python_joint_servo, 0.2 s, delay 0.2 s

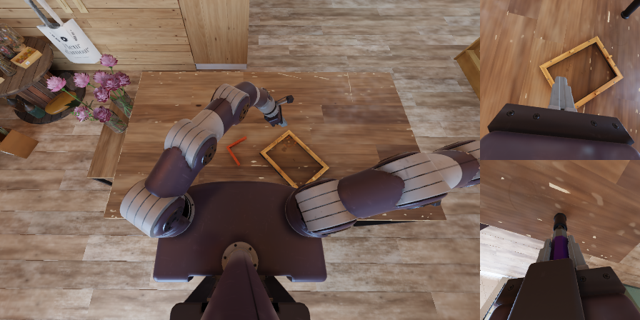R joints 74 64 23 57 0 37 -105, 194 -662 180, 0 1 -100, 50 -87 -1, 31. L joints -32 74 15 50 58 36 75, 503 -214 207, 0 -58 -82, -100 0 0, 0. Torso joints 896. Base. Head 0 68. Camera 0 -5 986, 37 0 -93, 0 -100 0
right.servo_j([1.299, 1.111, 0.407, 0.991, 0.007, 0.639, -1.831])
right.gripper.move(0.031)
left.servo_j([-0.551, 1.299, 0.253, 0.866, 1.006, 0.620, 1.308])
left.gripper.move(0.000)
torso.move(0.896)
base.move(0.000, 0.000, 0.000)
head.move(-0.001, 1.185)

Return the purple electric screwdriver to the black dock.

right.servo_j([1.303, 1.120, 0.403, 0.983, 0.007, 0.641, -1.835])
right.gripper.move(0.000)
left.servo_j([-0.551, 1.299, 0.254, 0.866, 1.007, 0.620, 1.307])
